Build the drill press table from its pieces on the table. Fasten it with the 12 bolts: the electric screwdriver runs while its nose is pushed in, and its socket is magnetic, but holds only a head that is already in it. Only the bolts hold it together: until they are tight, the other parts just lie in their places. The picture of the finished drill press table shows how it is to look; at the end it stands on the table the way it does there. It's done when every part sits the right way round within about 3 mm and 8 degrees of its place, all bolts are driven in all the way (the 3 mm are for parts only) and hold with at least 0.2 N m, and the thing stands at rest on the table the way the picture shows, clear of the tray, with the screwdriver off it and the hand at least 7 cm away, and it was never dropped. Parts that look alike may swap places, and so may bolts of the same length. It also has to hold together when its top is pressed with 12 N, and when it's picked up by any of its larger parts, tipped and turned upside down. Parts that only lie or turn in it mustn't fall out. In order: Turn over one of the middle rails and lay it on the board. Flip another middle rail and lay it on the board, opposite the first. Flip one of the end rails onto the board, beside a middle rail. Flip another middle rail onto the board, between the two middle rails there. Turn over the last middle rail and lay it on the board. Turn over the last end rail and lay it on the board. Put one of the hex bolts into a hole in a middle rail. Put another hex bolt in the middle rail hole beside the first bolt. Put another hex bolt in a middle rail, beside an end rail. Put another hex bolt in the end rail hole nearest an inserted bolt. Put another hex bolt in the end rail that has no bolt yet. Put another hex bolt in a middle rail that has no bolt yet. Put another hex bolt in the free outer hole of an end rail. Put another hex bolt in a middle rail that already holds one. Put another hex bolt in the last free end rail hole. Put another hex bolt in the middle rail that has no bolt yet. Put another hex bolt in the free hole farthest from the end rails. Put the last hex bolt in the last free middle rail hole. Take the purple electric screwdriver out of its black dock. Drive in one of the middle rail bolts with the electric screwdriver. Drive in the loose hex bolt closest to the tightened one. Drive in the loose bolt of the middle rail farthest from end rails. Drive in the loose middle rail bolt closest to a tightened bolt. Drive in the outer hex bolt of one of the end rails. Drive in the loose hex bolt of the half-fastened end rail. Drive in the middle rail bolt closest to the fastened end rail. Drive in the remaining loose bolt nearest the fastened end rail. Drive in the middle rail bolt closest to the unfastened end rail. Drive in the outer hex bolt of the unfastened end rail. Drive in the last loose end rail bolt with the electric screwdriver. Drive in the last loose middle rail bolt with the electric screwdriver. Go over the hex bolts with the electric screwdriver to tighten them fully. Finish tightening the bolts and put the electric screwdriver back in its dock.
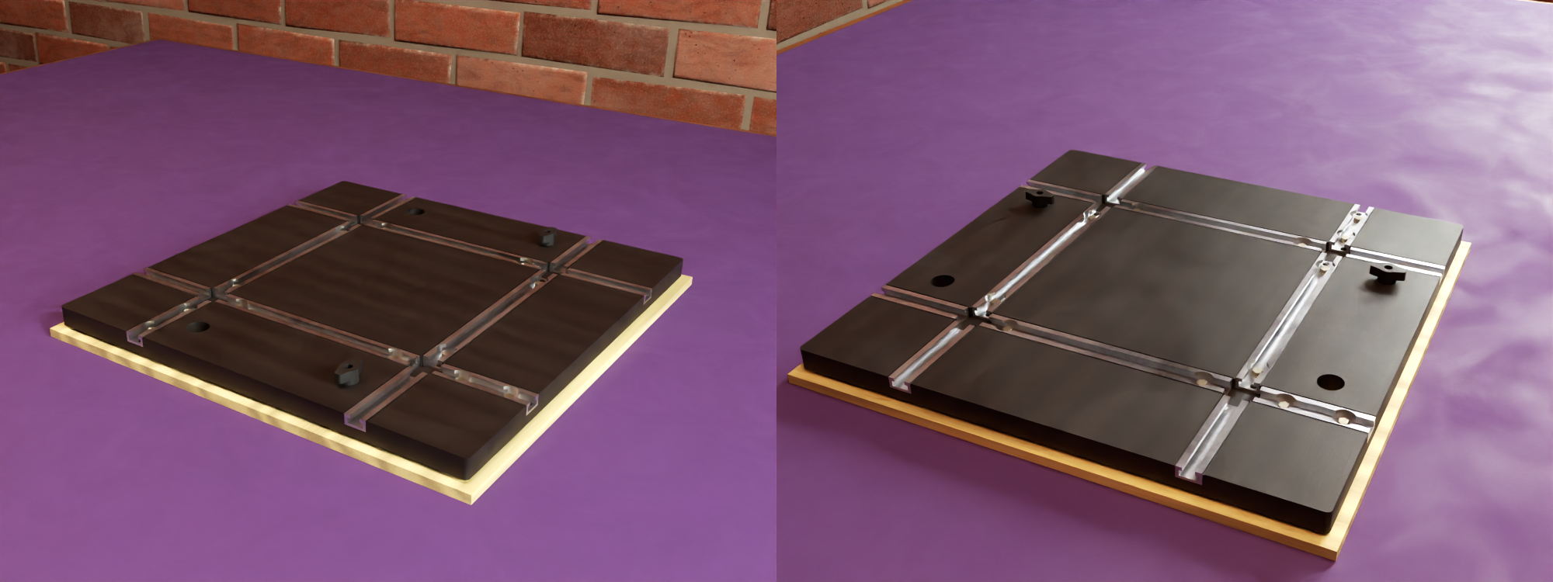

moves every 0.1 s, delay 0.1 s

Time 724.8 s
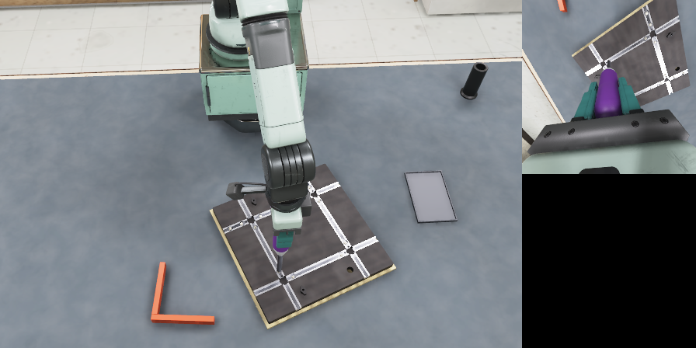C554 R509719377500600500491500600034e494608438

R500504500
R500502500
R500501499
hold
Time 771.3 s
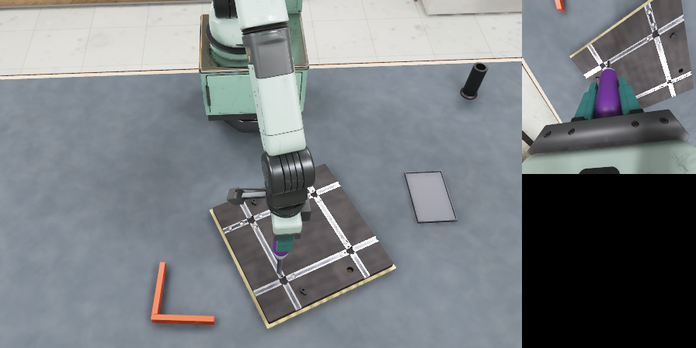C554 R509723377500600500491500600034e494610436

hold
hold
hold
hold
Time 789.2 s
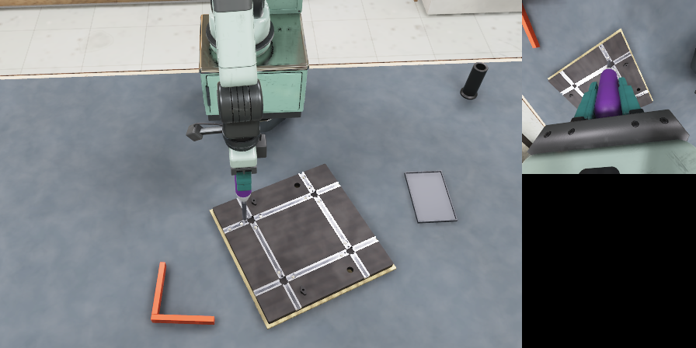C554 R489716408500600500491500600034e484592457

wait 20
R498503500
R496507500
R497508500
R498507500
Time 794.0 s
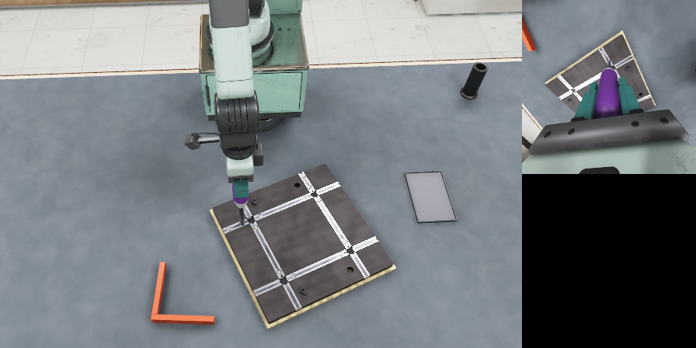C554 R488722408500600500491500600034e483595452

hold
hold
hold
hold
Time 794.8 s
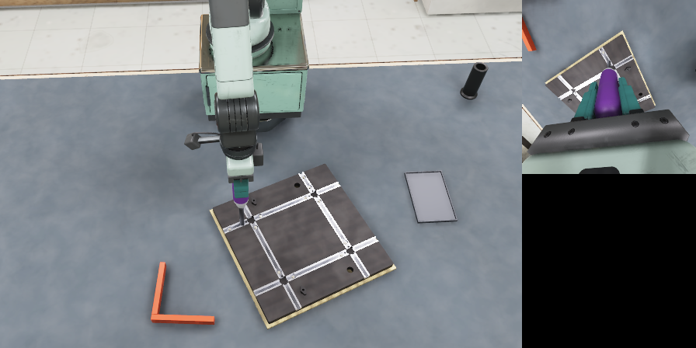C554 R488722408500600500491500600034e483595452

hold
hold
hold
R500503501
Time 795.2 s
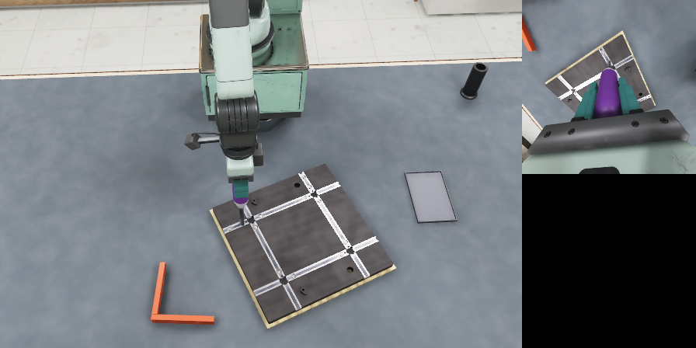C554 R488722408500600500491500600034e483595452

hold
R500503500
R500503500
R500504500
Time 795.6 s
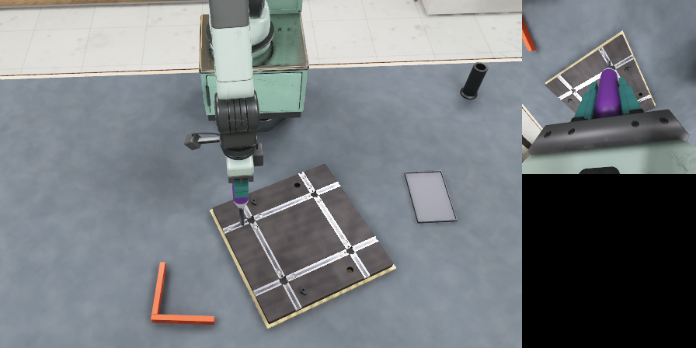C554 R488722408500600500491500600034e483595452

hold
hold
R500504500
hold
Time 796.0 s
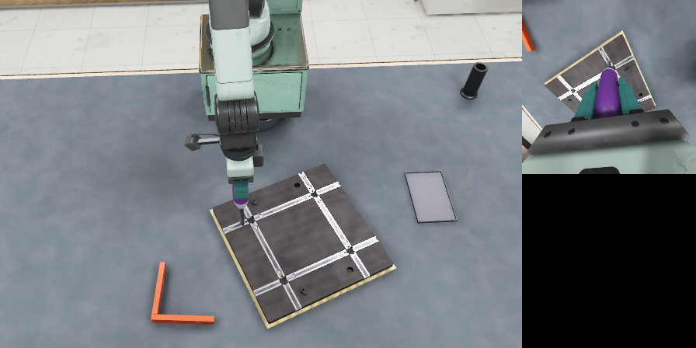C554 R488723408500600500491500600034e484596451

hold
hold
R500503501
hold
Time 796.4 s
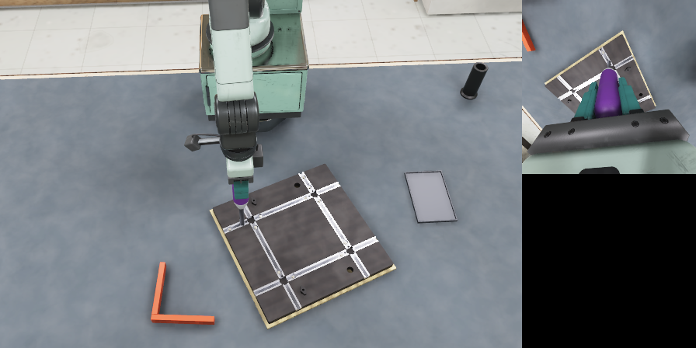C554 R488723408500600500491500600034e483596451

hold
hold
hold
hold
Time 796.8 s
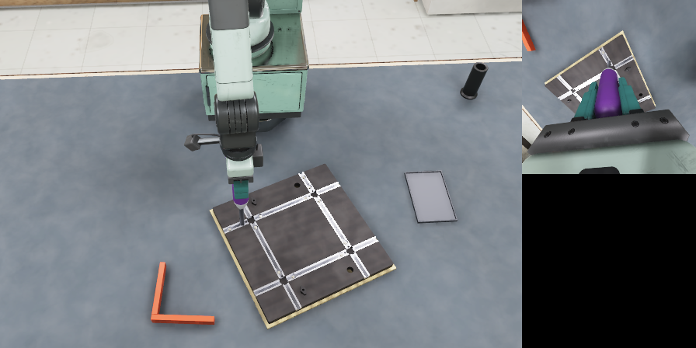C554 R488723408500600500491500600034e483596451

hold
R500501500
R500500500
R500499500
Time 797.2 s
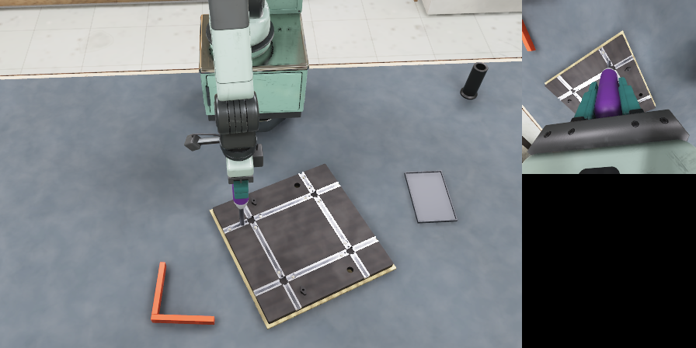C554 R488723408500600500491500600034e483595452

hold
R500502501
R500504501
R500505501
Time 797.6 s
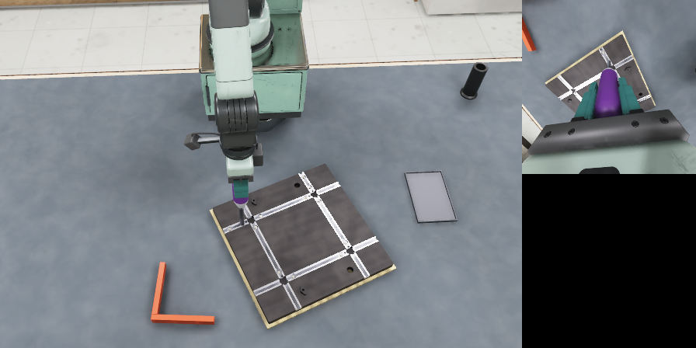C554 R488722408500600500491500600034e483595452

R500505500
hold
R500504501
R500504501
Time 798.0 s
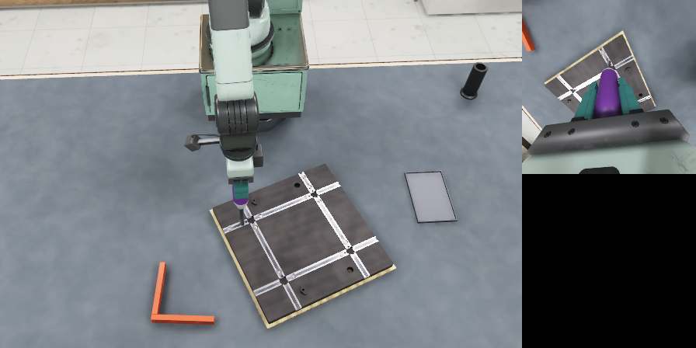C554 R488723408500600500491500600034e483596451

hold
hold
hold
hold
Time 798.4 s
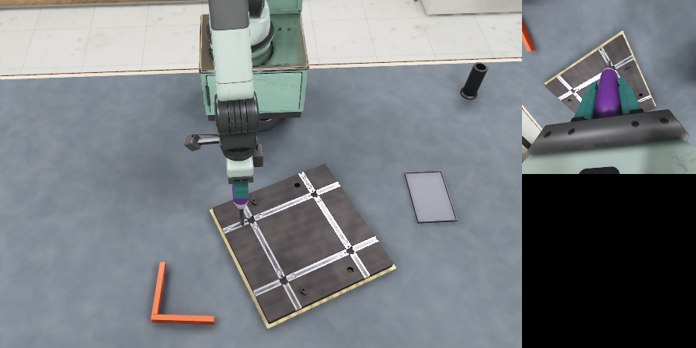C554 R488723408500600500491500600034e483596451

hold
hold
hold
hold
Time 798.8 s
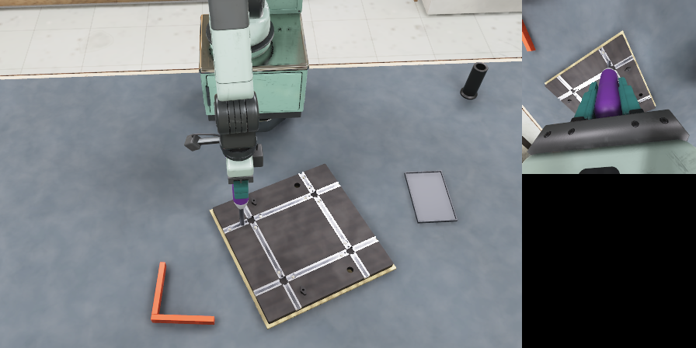C554 R488723408500600500491500600034e483596451

hold
hold
hold
hold
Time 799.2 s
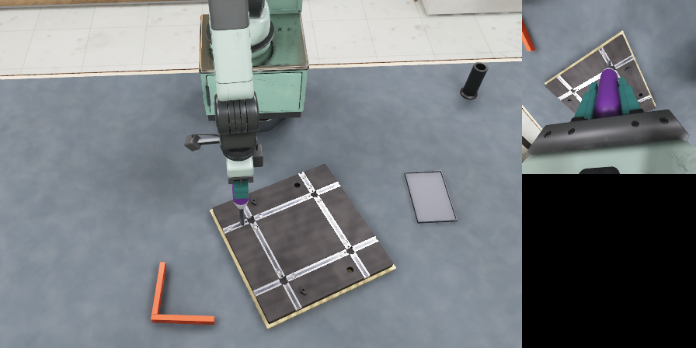C554 R488723408500600500491500600034e483596451

hold
hold
hold
hold
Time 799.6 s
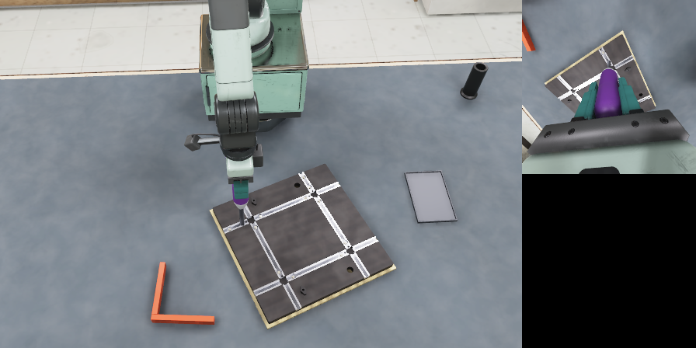C554 R488723408500600500491500600034e483596451

hold
hold
hold
hold
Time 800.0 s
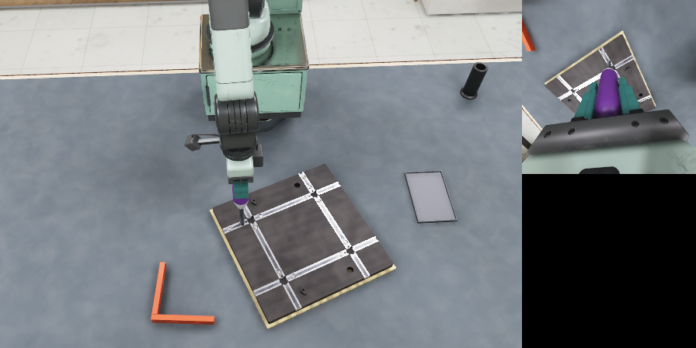C554 R488723408500600500491500600034e483596451

hold
hold
hold
hold
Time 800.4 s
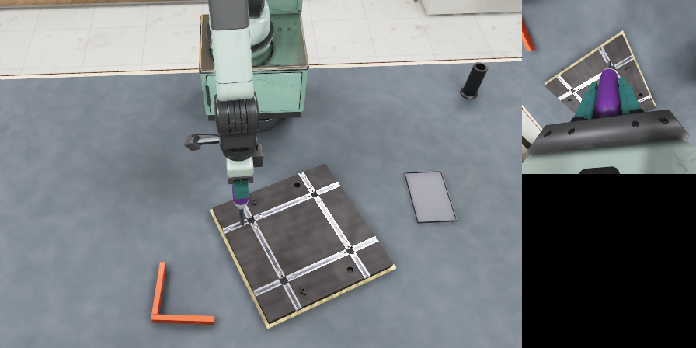C554 R488723408500600500491500600034e483596451

hold
hold
hold
hold
hold
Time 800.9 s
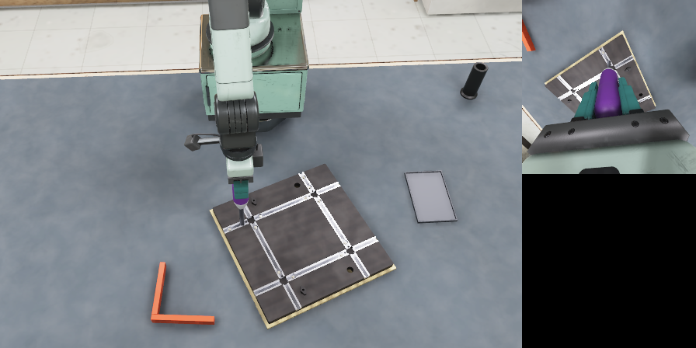C554 R488723408500600500491500600034e483596451

hold
hold
hold
hold
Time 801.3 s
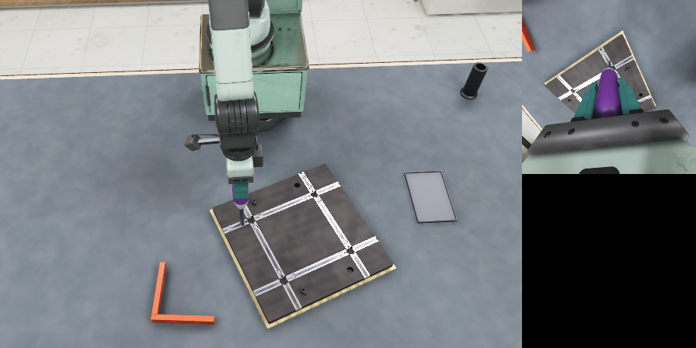C554 R488723408500600500491500600034e483596451

hold
hold
hold
hold
